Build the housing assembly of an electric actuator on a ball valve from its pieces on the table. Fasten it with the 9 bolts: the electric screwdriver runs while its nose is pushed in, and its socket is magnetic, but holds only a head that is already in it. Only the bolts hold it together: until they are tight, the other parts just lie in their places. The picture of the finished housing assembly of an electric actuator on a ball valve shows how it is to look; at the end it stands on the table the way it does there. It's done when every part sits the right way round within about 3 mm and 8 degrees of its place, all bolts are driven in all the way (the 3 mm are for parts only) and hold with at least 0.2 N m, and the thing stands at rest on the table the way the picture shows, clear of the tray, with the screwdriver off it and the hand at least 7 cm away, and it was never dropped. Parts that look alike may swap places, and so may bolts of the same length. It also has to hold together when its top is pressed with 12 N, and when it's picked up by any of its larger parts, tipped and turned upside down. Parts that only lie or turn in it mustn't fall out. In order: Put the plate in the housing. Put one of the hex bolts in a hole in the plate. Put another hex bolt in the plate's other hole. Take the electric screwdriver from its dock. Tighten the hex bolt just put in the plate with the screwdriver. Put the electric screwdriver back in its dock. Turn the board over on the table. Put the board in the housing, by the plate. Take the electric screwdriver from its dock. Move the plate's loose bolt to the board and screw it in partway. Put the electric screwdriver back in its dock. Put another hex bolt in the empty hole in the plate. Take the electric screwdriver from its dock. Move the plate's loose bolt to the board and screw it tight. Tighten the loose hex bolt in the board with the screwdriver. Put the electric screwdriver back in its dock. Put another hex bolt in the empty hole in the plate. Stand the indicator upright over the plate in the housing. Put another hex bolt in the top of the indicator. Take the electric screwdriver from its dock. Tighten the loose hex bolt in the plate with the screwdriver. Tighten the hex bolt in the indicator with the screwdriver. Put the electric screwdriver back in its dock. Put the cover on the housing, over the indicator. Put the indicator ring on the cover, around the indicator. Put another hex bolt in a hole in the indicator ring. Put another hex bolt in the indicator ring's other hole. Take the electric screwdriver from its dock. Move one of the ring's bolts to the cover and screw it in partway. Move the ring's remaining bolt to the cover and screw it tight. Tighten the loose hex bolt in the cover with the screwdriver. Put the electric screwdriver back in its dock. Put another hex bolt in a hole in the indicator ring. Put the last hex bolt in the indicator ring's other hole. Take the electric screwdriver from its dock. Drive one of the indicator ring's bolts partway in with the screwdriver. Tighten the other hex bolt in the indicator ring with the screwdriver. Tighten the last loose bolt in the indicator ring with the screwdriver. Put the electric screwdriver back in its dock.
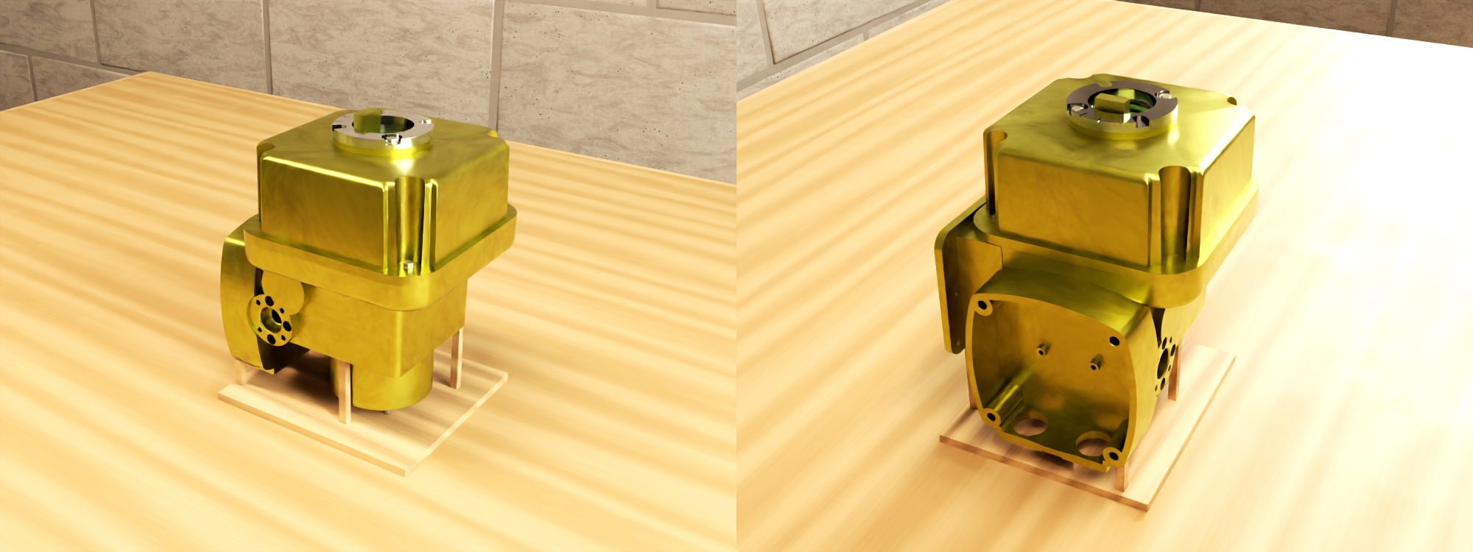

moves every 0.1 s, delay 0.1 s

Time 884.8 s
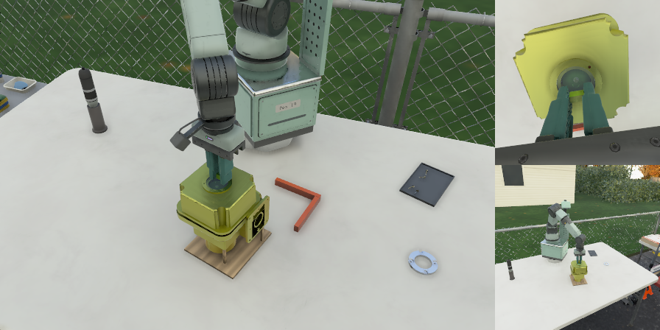C540 R484650421500600500419500558018e472542484

R500500500499499501500
hold
R500499500
hold
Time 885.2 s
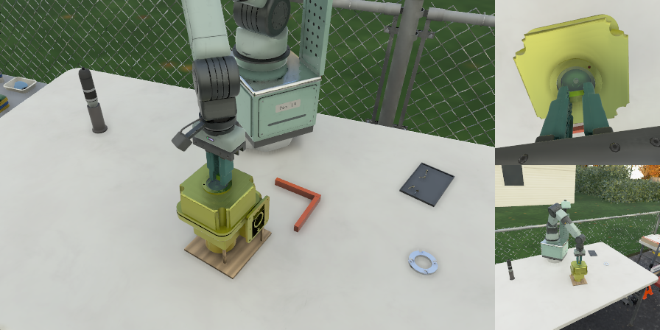C540 R484651421499600499418500558018e472542484

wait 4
R500499500
R500500500
R500500500
R500500500
R500500500
hold
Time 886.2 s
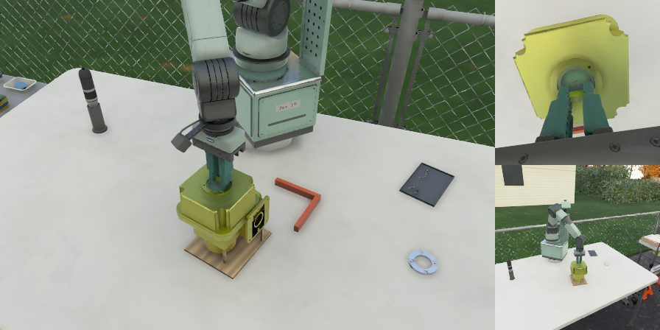C540 R484652421499600499418500558018e472542484

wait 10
Re493504500
hold
hold
hold
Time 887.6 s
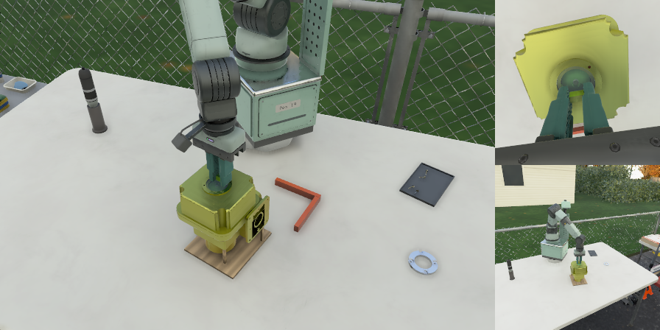C540 R484652421499600499418500558018e470543484

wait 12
R500502500500500500514
R500502500500500500512
hold
hold
hold
hold
hold
R500501500
hold
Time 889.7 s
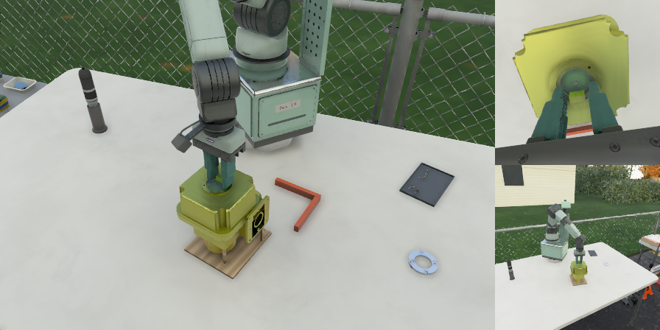C540 R484652421499600499418500558029e470543484

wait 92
R500500500
R500495500
R500488500500501500503
R503478499500504500500
R509472499500507500509
R524476497500512500500
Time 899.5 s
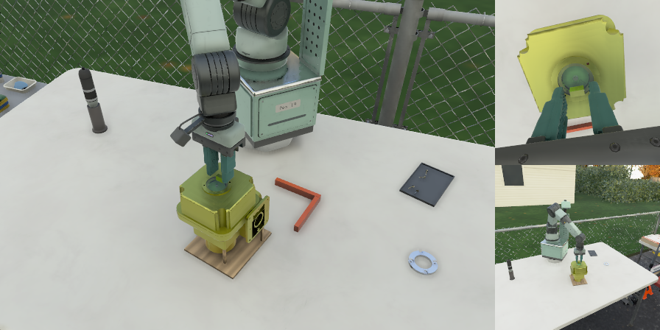C540 R484647421499600499420500560030e471541486

R539485495500516500514
R550492493500519500500
R553497493501519500506
R556499492500518500500
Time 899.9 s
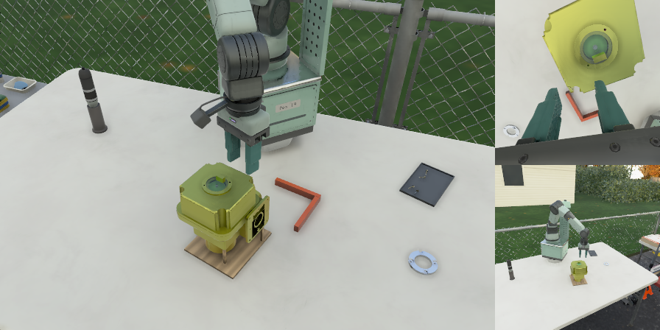C540 R498640419499600499434500575044e480537486

R556499492500518499506
R554499492500518499500
R554499491500519500505
R554500493500519500500
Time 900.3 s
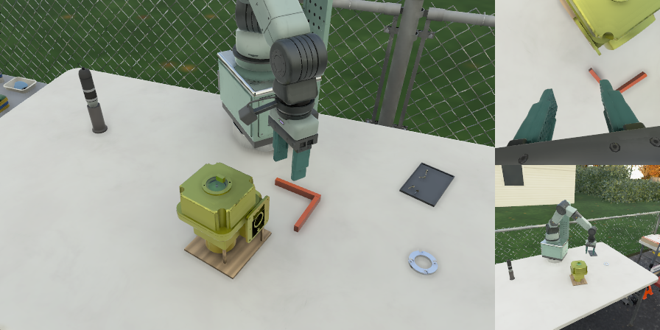C540 R521639415499600500456500590056e493538479

R554501494500518500506
R556500494500518500500
R555499494500518500505
R554500494500518499500
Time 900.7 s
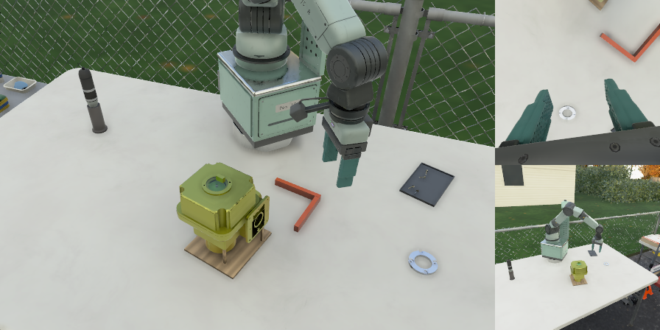C540 R545639412499600501482499598067e507542473

R552502495500518499505
R550506495500519500500
R547510494499519500503
R540519494499518500500
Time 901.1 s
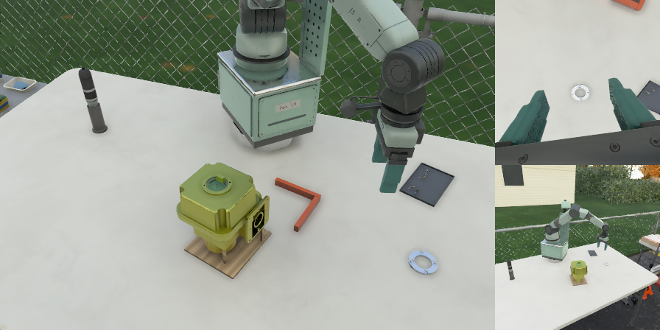C540 R566640410500600501509499600077e522548469

R535527494500518500500
R528536495500518500500
R523542496499518499500
R521549496499518499500
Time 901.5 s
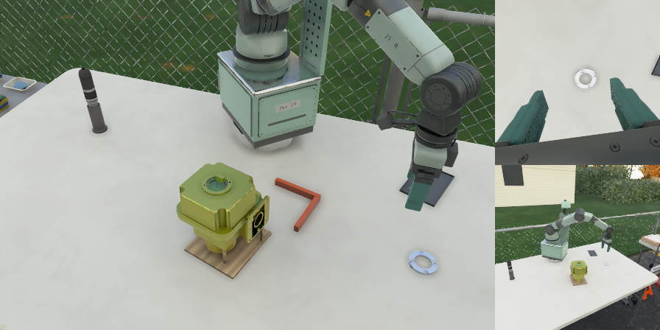C540 R581651407499600501535500594080e534559465

R520552496500518500505
R520553497500518500500
R519552498499518500500
R517548498499517499497
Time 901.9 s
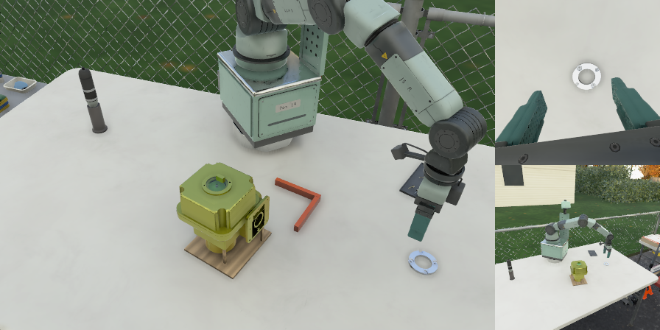C540 R590672406500600501558500581085e544575461

R515542498500515499500
R512536498500512500500
R510530498499510500500
R506521498
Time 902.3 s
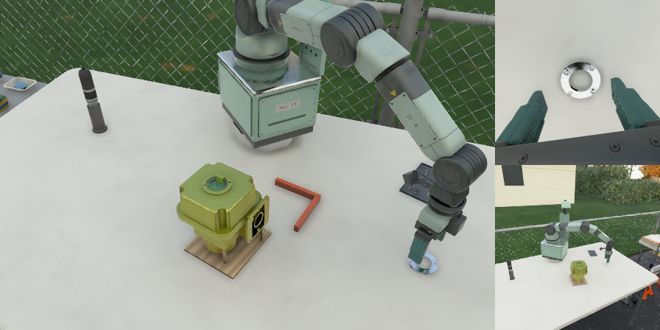C540 R596690405500600501575500566082e551591459

R502514499500502500500
R500507500
hold
hold
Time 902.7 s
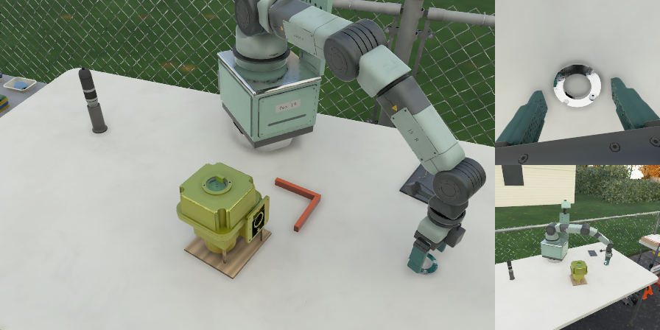C540 R598697405500600501578500562082e553598459

hold
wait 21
R499502500500500500494
R499507501
R499511501
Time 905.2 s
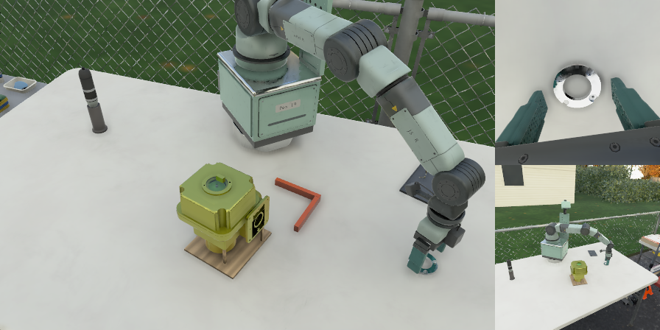C540 R597697405500600500578500562078e553598459

R500510500
R499507500
R499505500
hold
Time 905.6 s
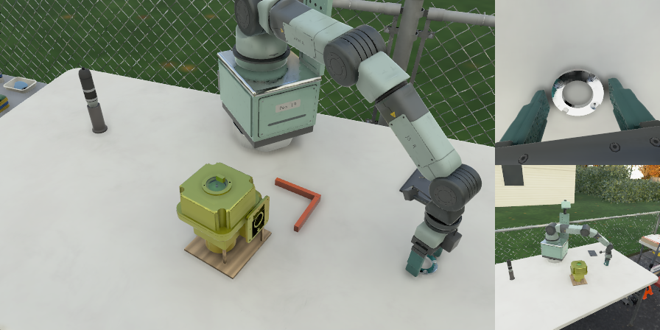C540 R597701405500600500578500563076e553601459

hold
hold
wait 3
R500500500499500500460
R500500500499500500460
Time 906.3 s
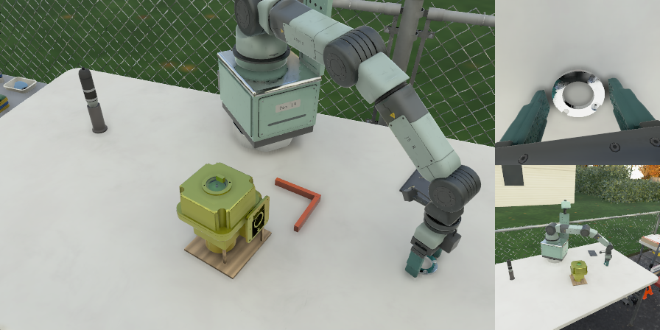C540 R597701405500600500578500562076e553601459

R500500500500500500460
R500500500501500500490
R500500500500500500490
R500500500500500500490
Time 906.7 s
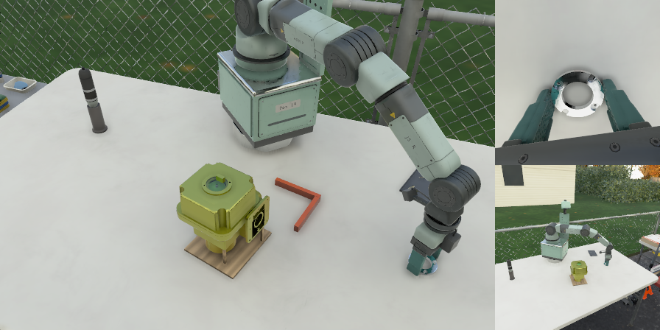C540 R597701405500600500578500562063e553601459

hold
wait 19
R500498500
R501493500
R500485500500502500500
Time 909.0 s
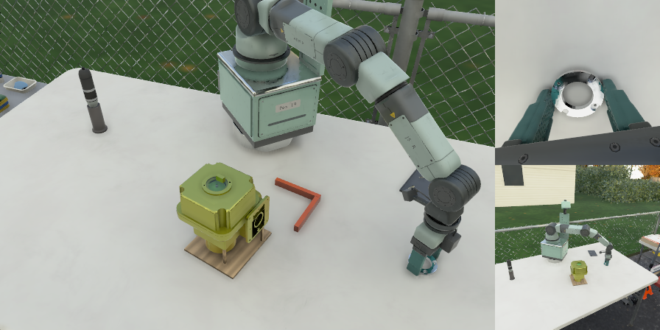C540 R597701405500600500578500563063e553601459

R496476502500507500500
R492468502500512500500
R490464501500516500500
R488463500500519500500
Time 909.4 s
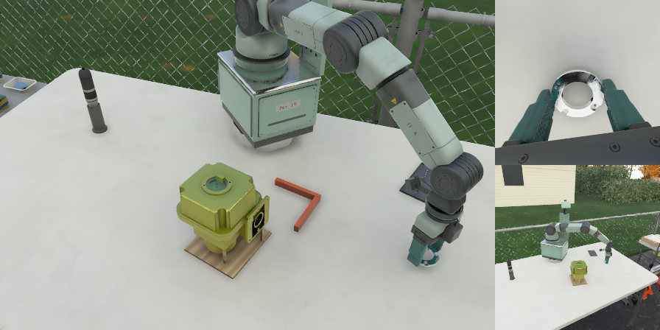C540 R596692405500600500583500555063e552591460

R487465501500519500500
R487464501501519500500
R487464502501519500500
R487464502500519500500
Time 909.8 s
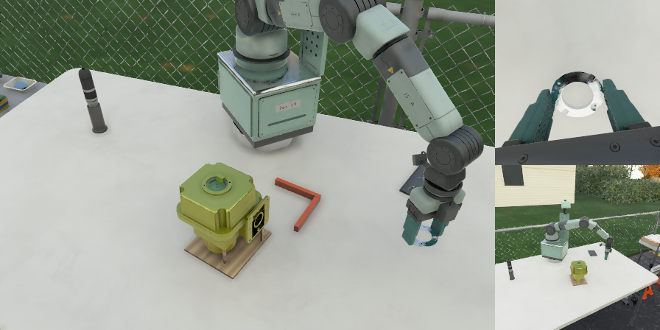C540 R591677406500600500595500530063e548577462

R487463502500519500500
R488464502500519500500
R487464501501519500500
R487466501501519500500
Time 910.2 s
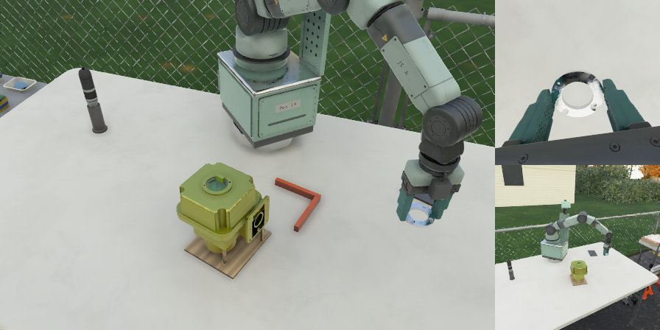C540 R585662406500600499600500503063e545564466

R486467502500519500500
R485470503500519501500
R483473503500519501500
R480477502500519500500
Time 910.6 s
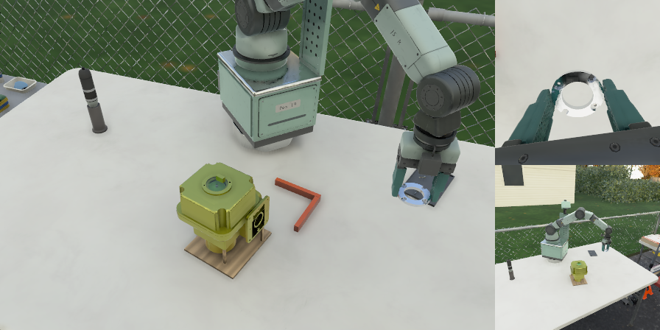C540 R579648407500600500597500475063e542555471

R476481503500519500500
R472486504500519500500
R470491504501519500500
R467494504501519500500
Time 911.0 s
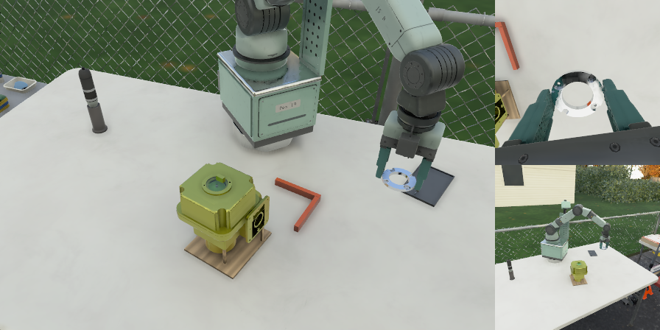C540 R570640409500600499586500449063e537547476

R464497504500519500500
R463499504500519500500
R463500505500519500500
R462499505500519501500
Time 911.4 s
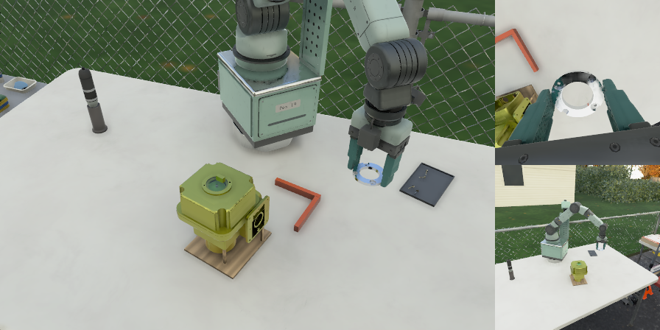C540 R555639411500600500569500428063e532541479

R462500505500518501500e491491507
R462500504500519500500
R462499504500519500500
R463498504500519500500
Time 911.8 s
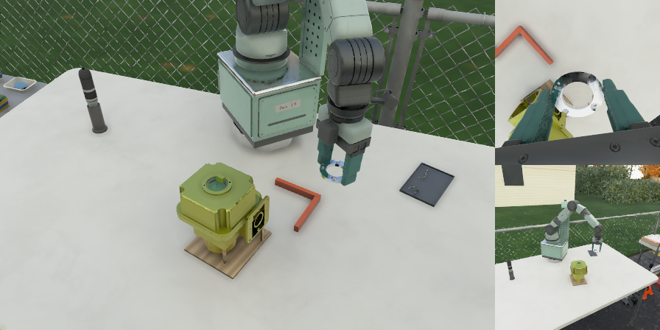C540 R539639413500600500546500411063e527538481

R463500504500519500500
R463500503500519500500
R462500503500519500500
R461500504500519500500
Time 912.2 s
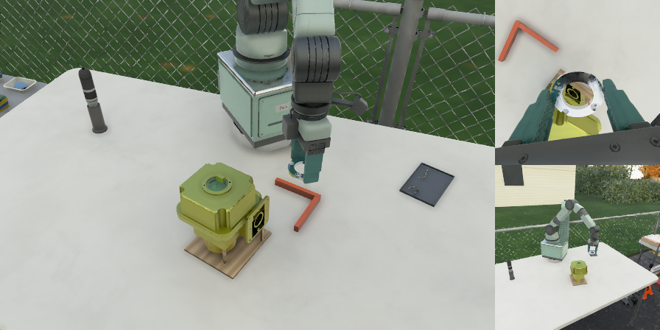C540 R524639414500600500521500402063e522535483

R462500504500519500500
R463500503500519500500
R463500504500519500500
R463500506500519501500
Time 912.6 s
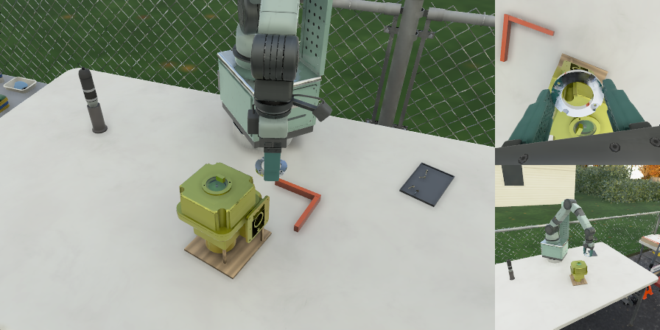C540 R508639416500600499492499400063e517534483

R463500506500519501500
R465501505500519500500
R467505504500519500500
R471510503500518500500
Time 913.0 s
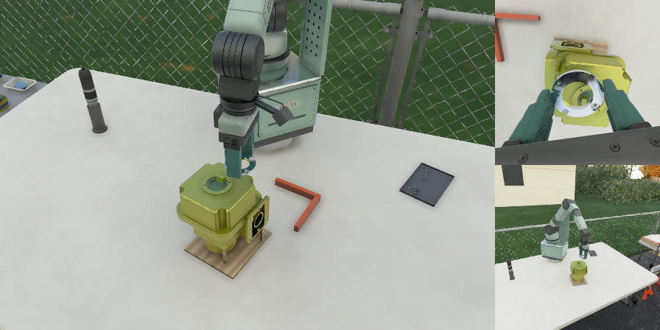C540 R493639418500600499465499406063e512534483

R481515502500514500500
R488517502500511500500
R494514501500508500500
R497508500500505500500
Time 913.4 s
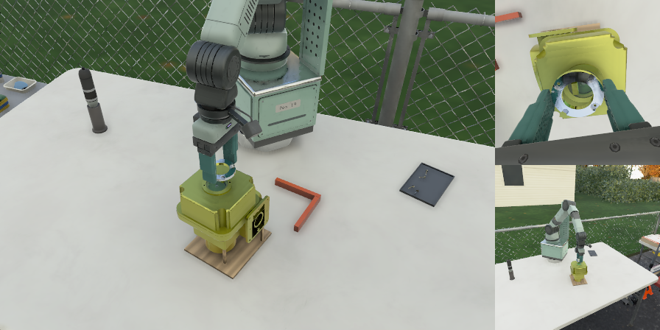C540 R484645420500600500446500416063e510537479

R499503499
hold
hold
R500500500
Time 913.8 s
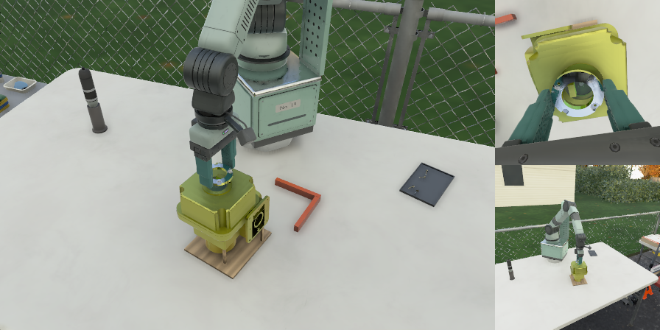C540 R483647419500600500442500418063e509538478

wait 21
R500502500
R501505499
R501508499
R499509499
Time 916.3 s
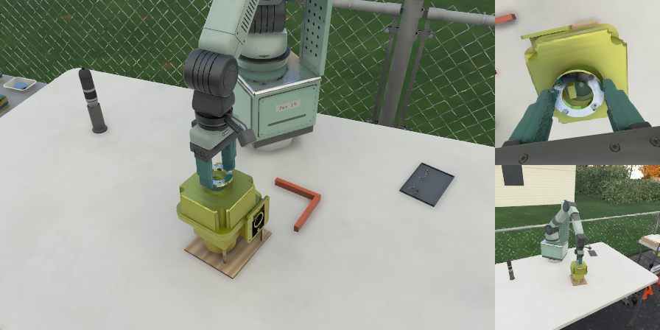C540 R483648419500600500442500418063e509538478

R498507499
R498504499
R499501499
hold
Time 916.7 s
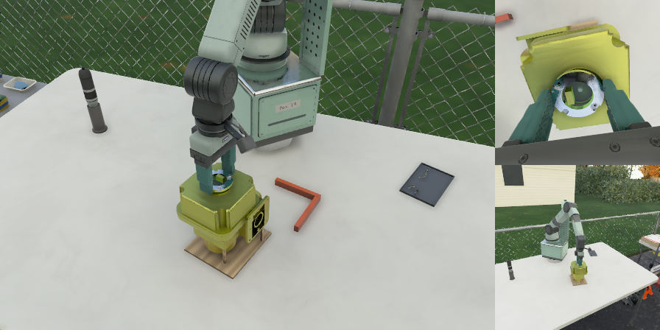C540 R483651419500600500442500418063e509540476

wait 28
R500500499
R499500499501500500500
R499501499
hold
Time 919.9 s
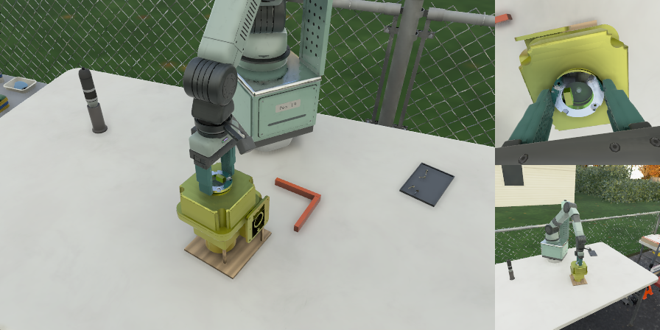C540 R482651418500600500442500418063e509540476

hold
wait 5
R500501500
hold
R500502500
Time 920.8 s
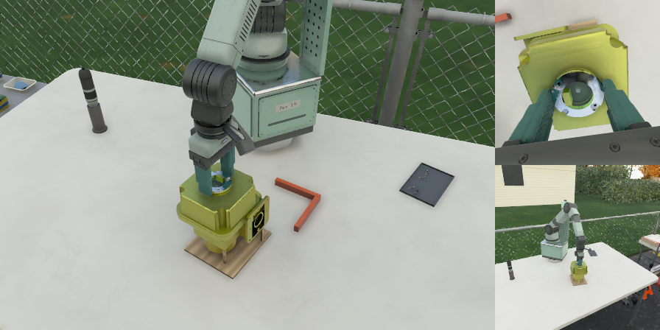C540 R482651418500600500442500418063e509541475

hold
hold
R500502500
R500501500
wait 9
R500501500500500500514
R500501500500500500511
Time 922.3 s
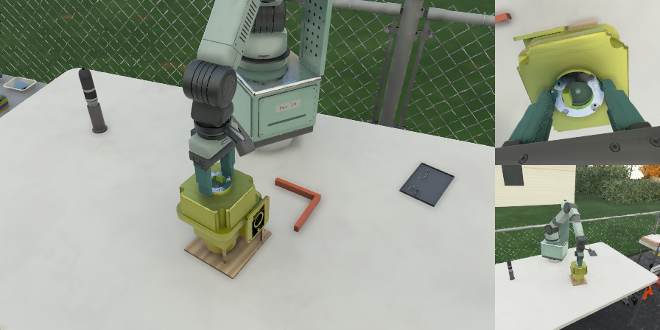C540 R482652418500600500442500418063e509541475

hold
hold
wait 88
R500497500
R500492501500500500503
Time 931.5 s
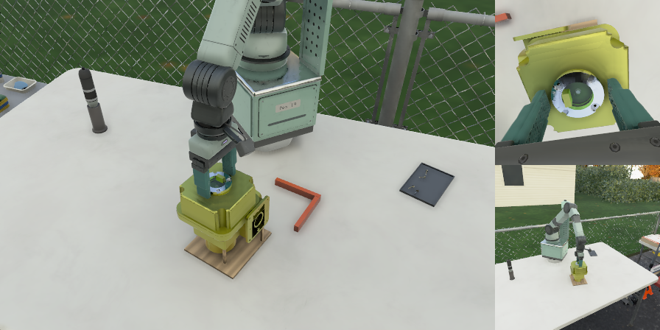C540 R482652418500600500442500418074e509541475

R502483501500499500500
R504473501500497499495
R514471505499494499500
R527476512499490499500
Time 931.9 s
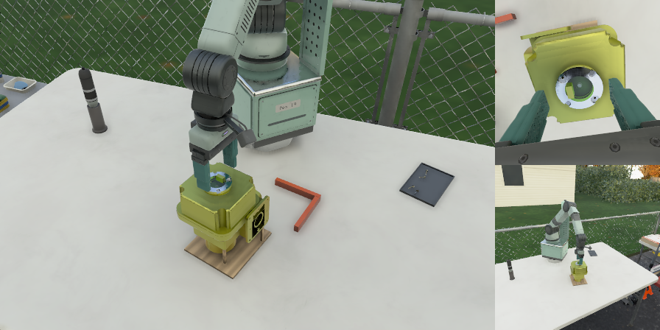C540 R483645419500600500444500417076e509538478

R528486513500491499500e505485520
R514494507500495499500e496492511
Re490497504
R507500504500498500496
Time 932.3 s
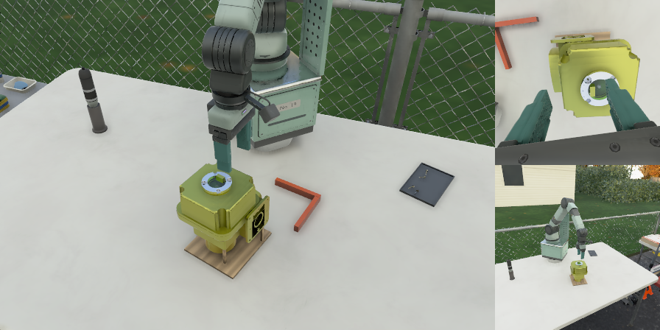C540 R492638423502600499453500412069e510532486

R526500513500494500500e502492512
R536500518500491499500
R524500512e500493511
R507500504
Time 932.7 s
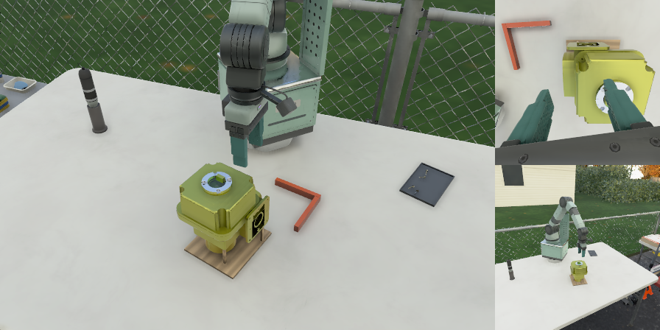C540 R500638427502600499460500408065e510529490

R503500502500499500496e491498502
R520500509500494499500
R537500517499490498496
R547500522499488498500e505492515
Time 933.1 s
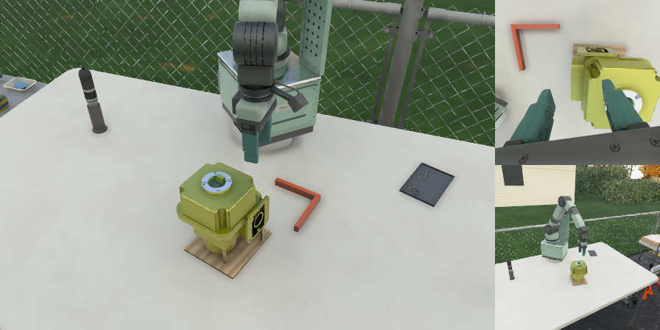C540 R505638429503600499464500407061e509527492

R549501524500487499496e500493513
R548501523500487499500e497495510
R549500523500487498496e498496507
R549500523500487498500e498498504
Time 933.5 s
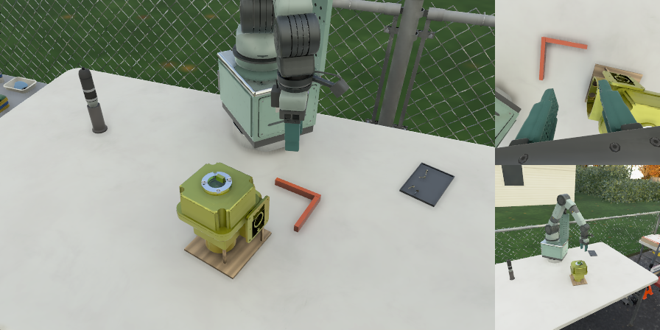C540 R525639439505600499482500402053e510525498

R550501524500487498496e500500500
R550501524500487498500e502501497
R550500523500487498496e502503494
R550499522500487498500e503505491
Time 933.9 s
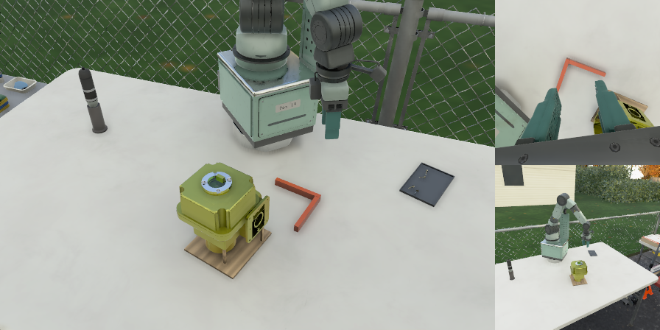C540 R546639448507600500501500400045e510524498

R550499522501488498496e505506488
R551500523501487498500e507509485
R550500523501487498496e510510483
R549500524501487498500e513511483
